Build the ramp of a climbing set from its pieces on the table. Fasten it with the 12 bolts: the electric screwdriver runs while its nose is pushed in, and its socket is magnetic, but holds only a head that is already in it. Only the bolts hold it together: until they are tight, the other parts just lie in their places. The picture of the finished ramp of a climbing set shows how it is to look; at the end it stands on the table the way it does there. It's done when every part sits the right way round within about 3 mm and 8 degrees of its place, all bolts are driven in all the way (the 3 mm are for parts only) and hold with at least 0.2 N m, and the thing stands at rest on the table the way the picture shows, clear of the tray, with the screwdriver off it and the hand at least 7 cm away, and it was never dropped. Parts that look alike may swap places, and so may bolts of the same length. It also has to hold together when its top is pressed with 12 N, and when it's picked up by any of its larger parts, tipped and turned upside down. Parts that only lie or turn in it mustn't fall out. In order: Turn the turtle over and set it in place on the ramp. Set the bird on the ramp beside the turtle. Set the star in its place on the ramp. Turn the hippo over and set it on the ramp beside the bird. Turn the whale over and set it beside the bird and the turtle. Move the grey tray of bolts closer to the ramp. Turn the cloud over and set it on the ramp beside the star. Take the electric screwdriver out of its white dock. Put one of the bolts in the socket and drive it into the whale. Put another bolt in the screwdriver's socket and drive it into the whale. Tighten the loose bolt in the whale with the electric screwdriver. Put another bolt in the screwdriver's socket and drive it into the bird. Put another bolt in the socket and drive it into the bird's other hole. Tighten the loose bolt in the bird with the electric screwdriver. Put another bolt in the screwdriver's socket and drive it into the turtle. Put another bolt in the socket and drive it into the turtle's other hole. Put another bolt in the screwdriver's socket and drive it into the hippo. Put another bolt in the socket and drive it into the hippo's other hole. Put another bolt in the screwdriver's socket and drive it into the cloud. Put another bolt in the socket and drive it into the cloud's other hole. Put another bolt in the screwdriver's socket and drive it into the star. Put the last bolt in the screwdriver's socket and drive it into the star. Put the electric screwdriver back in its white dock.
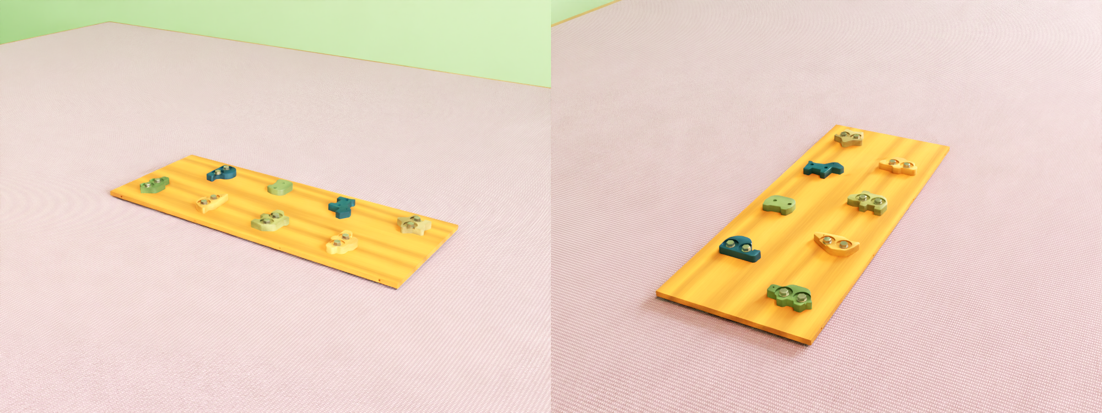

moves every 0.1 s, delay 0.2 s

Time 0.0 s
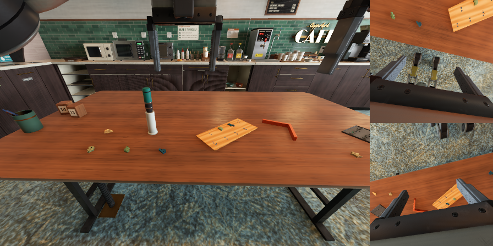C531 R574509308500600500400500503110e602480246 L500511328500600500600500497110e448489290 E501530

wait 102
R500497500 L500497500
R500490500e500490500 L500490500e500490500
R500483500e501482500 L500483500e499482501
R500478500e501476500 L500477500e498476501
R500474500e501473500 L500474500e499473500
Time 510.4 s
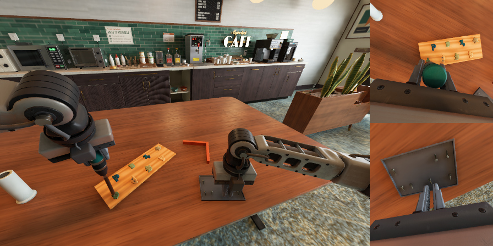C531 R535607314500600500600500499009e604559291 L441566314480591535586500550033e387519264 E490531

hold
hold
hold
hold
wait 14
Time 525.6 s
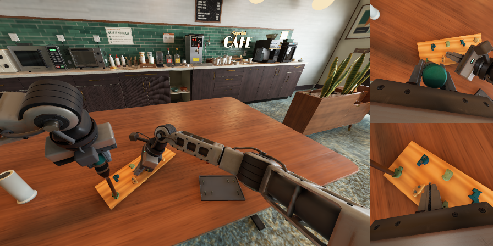C531 R451608336441580490482499598003e546569307 L441569315480592535586499550033e386530267 E490531

L500501500500500500500
L500503500
L500505501
L500506501
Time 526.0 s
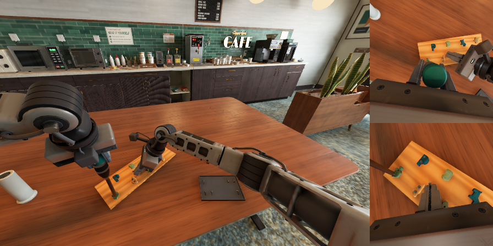C531 R451608336441580490482499598003e546569307 L441569315480591536586500550033e386530267 E490531

L500505501
L500506501
L500506501
L499506501
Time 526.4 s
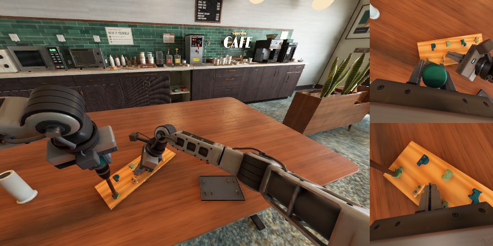C531 R451608336441580490482499598003e546569307 L441571315479591536586500550033e386530267 E490531

L499506501
L499506501
L500506501
hold
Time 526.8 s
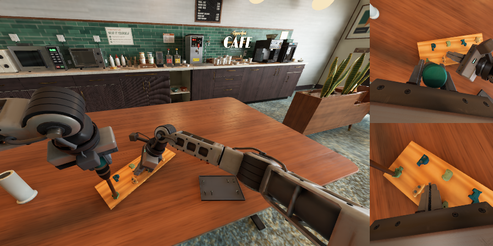C531 R451608337441580490482499598003e546569307 L441571315479591536586500550033e386531267 E490531

L500507501
hold
L499507501
hold
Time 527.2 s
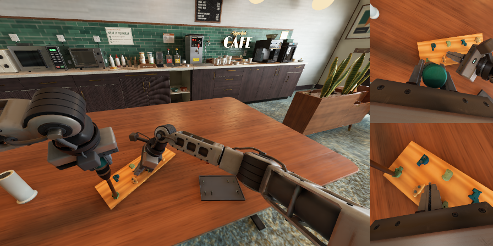C531 R451608337441580490482499598003e546569307 L441572315479591536586500550033e386531267 E490531

L499508501
hold
hold
L499509501
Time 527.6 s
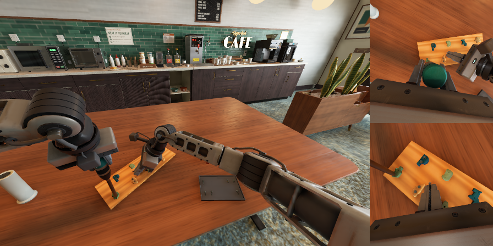C531 R451608337441580490482499598003e546569307 L441572315479591536586500550033e386531267 E490531

hold
hold
hold
hold
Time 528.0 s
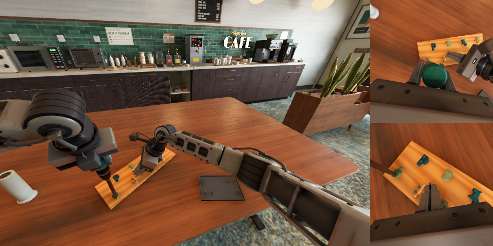C531 R451608337441580490482499598003e546569307 L441572315479591536586500550033e386531267 E490531

hold
hold
hold
hold
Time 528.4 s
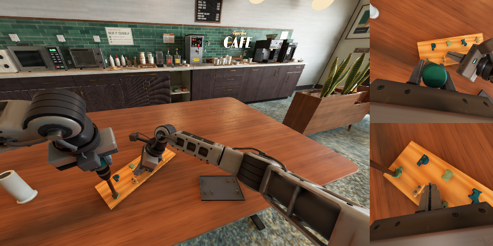C531 R451608337441580490482499598003e546569307 L441572315479591536586500550033e386531267 E490531

hold
hold
hold
hold
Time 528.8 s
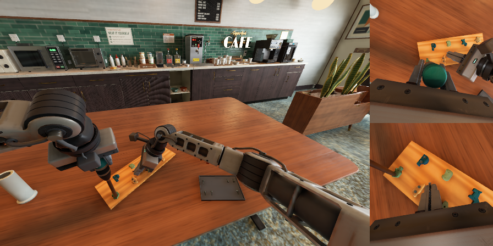C531 R451608337441580490482499598003e546569307 L441572315479591536586500550033e386531267 E490531

hold
hold
hold
hold
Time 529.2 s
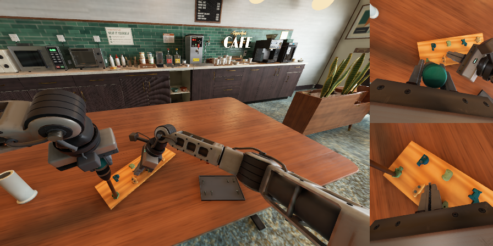C531 R451608337441580490482499598003e546569307 L441572315479591536586500550033e386531267 E490531

hold
hold
hold
hold
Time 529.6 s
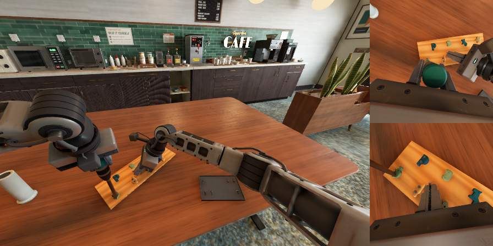C531 R451608337441580490482499598003e546569307 L441572315479591536586500550033e386531267 E490531

hold
hold
hold
hold
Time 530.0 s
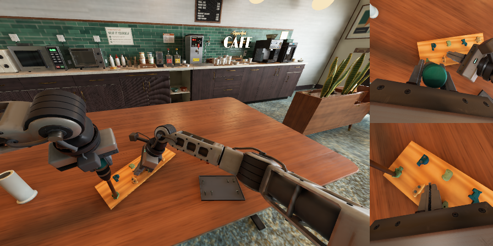C531 R451608337441580490482499598003e546569307 L441573315479591536586500550033e386531267 E490531

hold
Le503530504
hold
hold
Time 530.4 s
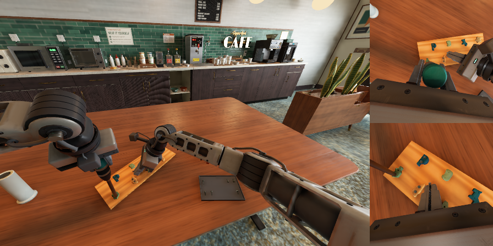C531 R451608337441580490482499598003e546569307 L441573315479591536586500550033e386531267 E490531

hold
hold
hold
hold
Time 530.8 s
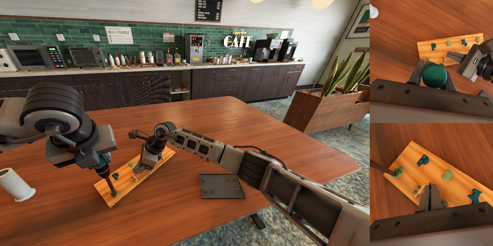C531 R451606337441580490482499598003e546568308 L441570315479591536586499550033e387536268 E490531

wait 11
L500505501
L500501501
L499498501e499492499
Re499503499 L499496501
L499493501e499489498
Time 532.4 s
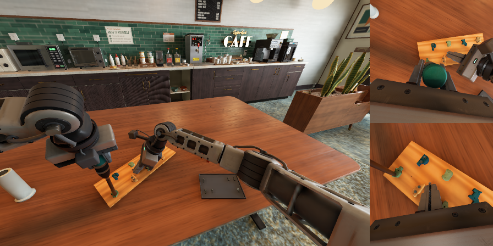C531 R451606336441580490482499598003e546568308 L441569315479591536586500550033e387535269 E490531

R504512501 L500489501
R503509501 L501485500e501481499
R503502500 L502482502e502475499
R503495500499500499500 L507475507e508471503
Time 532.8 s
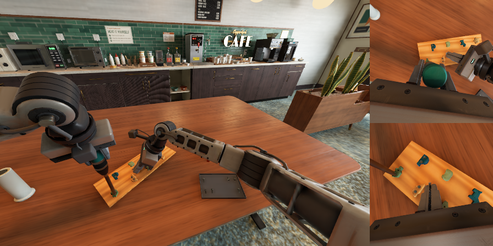C531 R451605336441580490482499598003e547568307 L441566315480591536586500550033e387531268 E490531

R500485500498497505500 L519472516e519467512
R500477500495494512500 L529471525e530469521
R509473500491490521500 L533473529e535473523
R520473501487487529500 L533476529e537473519
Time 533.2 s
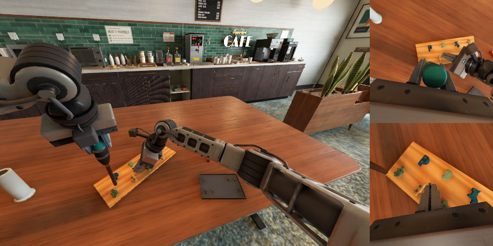C531 R452603336440579488481501598003e547567308 L445557318480591535586500550033e391519270 E490531

R530476503486486534500 L532477528
R534480504487487535500 L528480524
R530482502489489532500 L519486517
R521485498491492526500 L509491510
